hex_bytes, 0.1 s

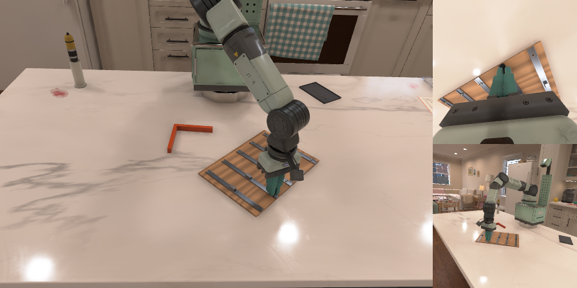R 177 619 591, 0 100 0, -91 0 -42, 4. Camera 649, 3 62 78, 100 -4 0

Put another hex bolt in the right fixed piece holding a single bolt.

800800800800800800FFF
